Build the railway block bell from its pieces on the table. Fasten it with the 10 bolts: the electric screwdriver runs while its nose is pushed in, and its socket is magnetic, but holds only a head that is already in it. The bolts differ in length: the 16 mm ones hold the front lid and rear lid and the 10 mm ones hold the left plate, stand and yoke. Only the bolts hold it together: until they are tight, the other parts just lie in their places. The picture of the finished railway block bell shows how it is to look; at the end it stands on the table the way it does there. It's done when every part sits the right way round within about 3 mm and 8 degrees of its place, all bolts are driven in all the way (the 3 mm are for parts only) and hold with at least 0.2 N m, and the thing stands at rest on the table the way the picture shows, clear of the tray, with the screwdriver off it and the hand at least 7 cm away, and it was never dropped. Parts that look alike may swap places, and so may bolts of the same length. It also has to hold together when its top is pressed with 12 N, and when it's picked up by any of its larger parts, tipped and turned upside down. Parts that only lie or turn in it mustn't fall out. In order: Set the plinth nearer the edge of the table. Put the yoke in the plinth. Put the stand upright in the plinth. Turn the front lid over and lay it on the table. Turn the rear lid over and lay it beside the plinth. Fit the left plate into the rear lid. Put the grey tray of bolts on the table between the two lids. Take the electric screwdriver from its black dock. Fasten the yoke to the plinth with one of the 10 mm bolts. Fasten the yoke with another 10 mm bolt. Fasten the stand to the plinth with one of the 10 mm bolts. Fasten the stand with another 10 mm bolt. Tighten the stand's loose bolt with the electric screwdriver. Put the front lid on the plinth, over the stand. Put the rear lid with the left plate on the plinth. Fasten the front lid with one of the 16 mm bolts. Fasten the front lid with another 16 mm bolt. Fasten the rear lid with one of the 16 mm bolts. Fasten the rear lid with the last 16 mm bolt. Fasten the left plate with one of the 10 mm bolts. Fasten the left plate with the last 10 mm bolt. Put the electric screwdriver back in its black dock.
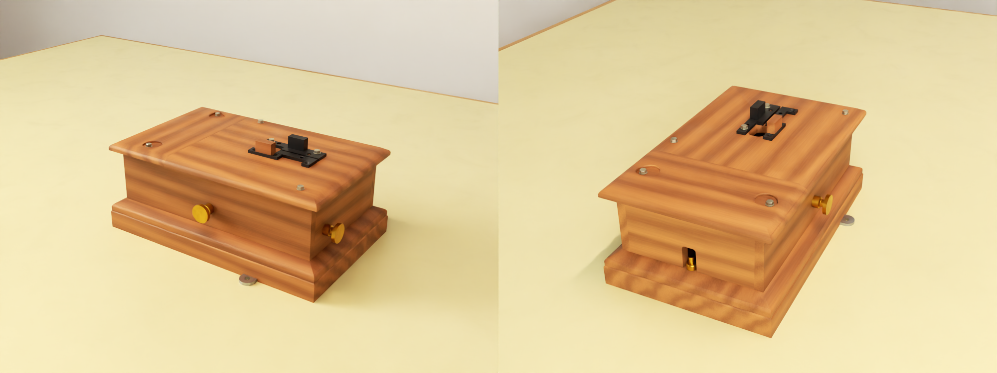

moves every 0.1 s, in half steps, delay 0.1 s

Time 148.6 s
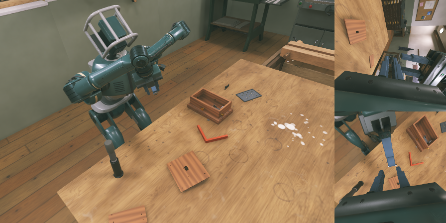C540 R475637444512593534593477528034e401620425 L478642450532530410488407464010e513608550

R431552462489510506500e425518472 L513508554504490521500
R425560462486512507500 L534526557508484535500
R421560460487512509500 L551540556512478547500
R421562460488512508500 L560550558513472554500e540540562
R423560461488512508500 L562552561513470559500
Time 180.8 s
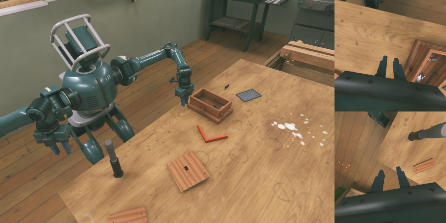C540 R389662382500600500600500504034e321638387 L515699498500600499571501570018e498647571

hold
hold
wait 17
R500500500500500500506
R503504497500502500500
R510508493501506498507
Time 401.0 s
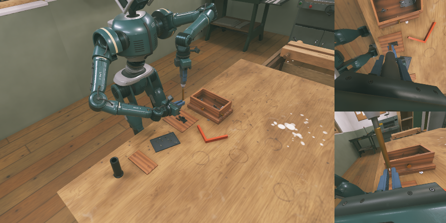C540 R513697501568520570572499430009e406657457 L513657500500600501528501404035e552591564

R489496491 L508492510e502490514
R479496478495498502500e484480486 L521488516
R467500461487496505500 L540486518
R461508450476494509503 L562490517
R459520444460490515500 L582500513
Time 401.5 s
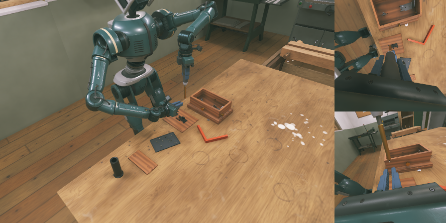C540 R507697495567526570573497432009e402651453 L519655504500600501528501404035e555590570

R461526441449486521500 L597504509
R463532435444486523500 L602506507
R462532433441484524503 L605506506
R461532430443482525500e521430479 L607506507
R460530429444480527500 L602504507
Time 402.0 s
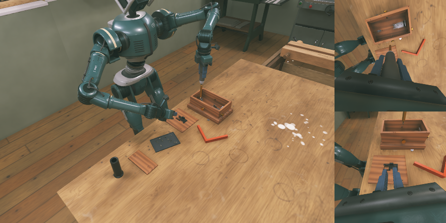C540 R498703480552564557582482445015e402636447 L542656506499600501528501404035e560594578

R457530430447476531500 L593506507e510510518
R457528430448474532500 L576512506
R456526427452474533500 L553528504
R459524431454474534500 L532548501
R463520437457476531500 L513558499
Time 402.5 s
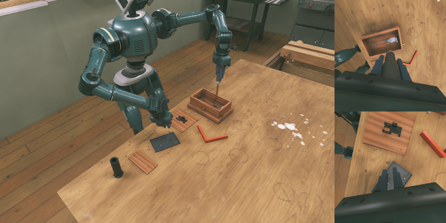C540 R487711461522594526595486472015e410623444 L565660507499600501528501404035e562598582

R469524451465480524500 L504562500
R478532466477486516500 L498558499
R488536479487492509500 L498546499
R495530491 L500530500
R498520499497500501500 L500516500
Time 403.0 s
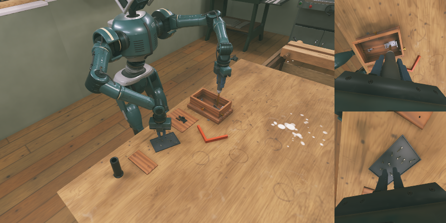C540 R481719449501600501599499490015e418622445 L566676507500600501528501404035e563606581

L500506500
hold
hold
hold
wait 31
L499504502
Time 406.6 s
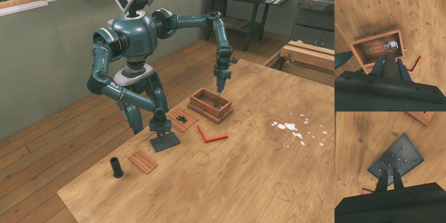C540 R480720449501600500599499490015e419622445 L567678507500600501528501404035e563607580

L499510502
L499512502
L500508500
L498504499
L500502500
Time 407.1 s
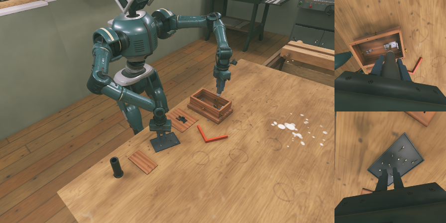C540 R480720449501600500599499490015e419622445 L567680507500600501528501404035e563608580

L500500500
hold
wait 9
L500502500
L500510500
L500516500
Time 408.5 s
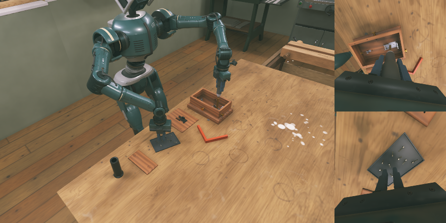C540 R480720449501600500599499490015e419622445 L567681507500600501528501404035e563608580

L500520500
L500520500
hold
L499514502
hold
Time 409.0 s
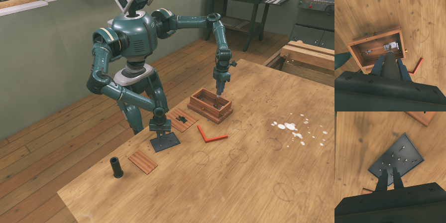C540 R480720449501600500599499490015e419622445 L566682507500600501528501404035e563609580

L502512501
L502512501
hold
L499514502
hold
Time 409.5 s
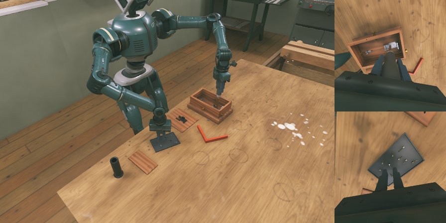C540 R480720449501600500599499490015e419622445 L566682507500600501528501404035e563609580

hold
hold
hold
hold
L500514500
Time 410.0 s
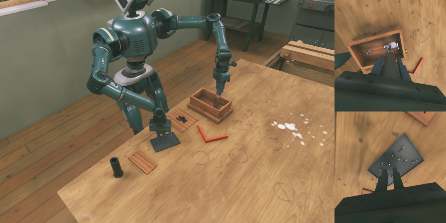C540 R480720449501600500599499490015e419622445 L566683507500600501528501404035e563609580

hold
hold
hold
hold
L501514503
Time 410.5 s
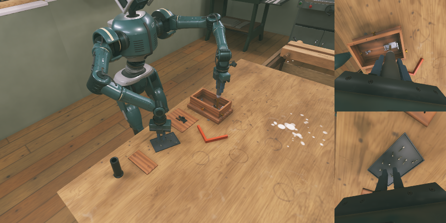C540 R480720449501600500599499490015e419622445 L566683507500600501528501404035e563609580

hold
hold
L500514500
hold
hold
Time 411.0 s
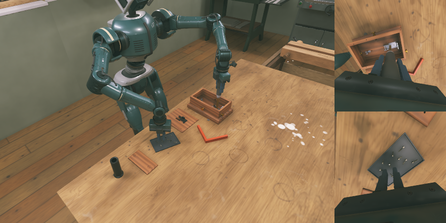C540 R480720449501600500599499490015e419622445 L566683507500600501528501404035e563609580

hold
hold
L500514500
hold
hold
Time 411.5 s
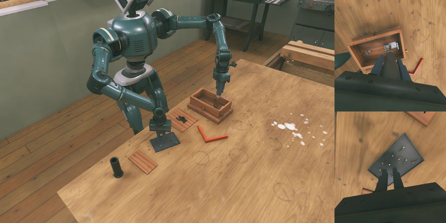C540 R480720449501600500599499490015e419622445 L566683507500600501528501404035e563610580

L501514503
hold
hold
L500514500
hold
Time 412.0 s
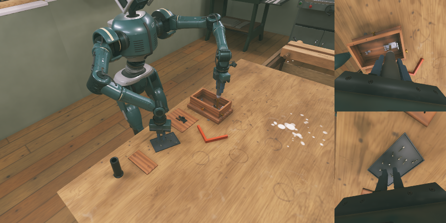C540 R480720449501600500599499490015e419622445 L566683507500600501529501404035e563610580

hold
hold
hold
hold
hold
Le506592520
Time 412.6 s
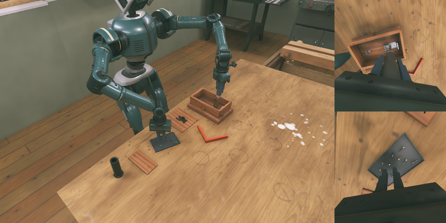C540 R480720449501600500599499490015e419622445 L566683507500600501528501404035e563610580

Re503498499
hold
hold
hold
hold
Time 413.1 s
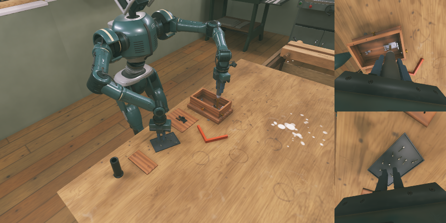C540 R480720449501600500599499490015e419622445 L566683507500600501528501404035e564620582

hold
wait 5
R502504501500500500496
R503512499
R501520498500500500496
R501528498
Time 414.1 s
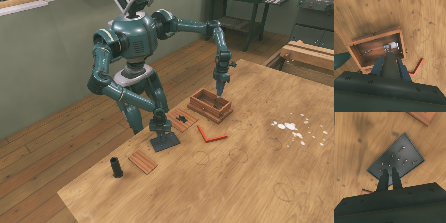C540 R481722449501600500599499490007e419623445 L566683507500600501528501404035e564620582

R501526498
R502520501
R502512501
hold
hold
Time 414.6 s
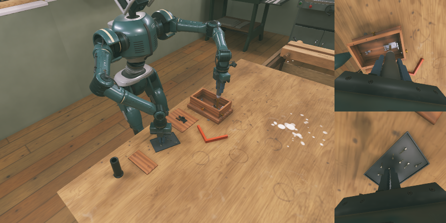C540 R481726449501600500599499490006e421626445 L566683507500600501528501404035e564620582

R501502498500500500494
hold
hold
hold
hold
hold
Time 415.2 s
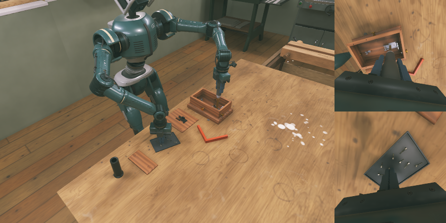C540 R481726449501600500599499490002e421626445 L566683507500600501528501404035e564620582

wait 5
R501500498
R501492498 L500506500
R502478501 L500496500
R506462507505502498500 L500484500
R512452517511506494500 L500470500
R521456536522512486500 L500440500
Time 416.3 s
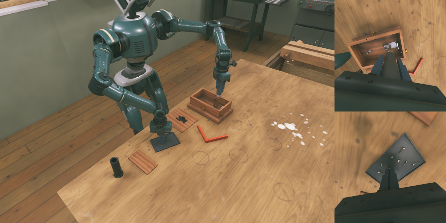C540 R481722449502600501599499489002e419624445 L566682507500600501528501404035e564619582

R530468555532518477500 L499418502
R539476568541522472500 L499410502
R548476574545526468500 L496410498
R550472578548526467500 L479426497
R548472579550526468500e472534505 L459444494
